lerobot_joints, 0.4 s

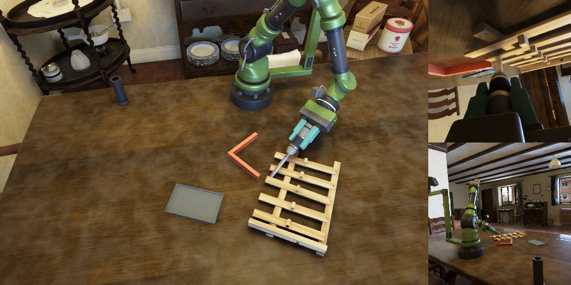R joints -31 29 15 130 -96 82 -45, 328 65 842, 47 -69 -54, 83 56 0, 29. Camera 884 -242 1508, -66 6 -74, 14 99 -4
{"j1.pos": -30.7, "j2.pos": 28.7, "j3.pos": 14.7, "j4.pos": 130.0, "j5.pos": -95.6, "j6.pos": 81.9, "j7.pos": -45.0, "grip.pos": 31}

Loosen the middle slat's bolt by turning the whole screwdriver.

{"j1.pos": -31.5, "j2.pos": 29.8, "j3.pos": 14.3, "j4.pos": 130.8, "j5.pos": -97.3, "j6.pos": 82.1, "j7.pos": -43.3, "grip.pos": 0}
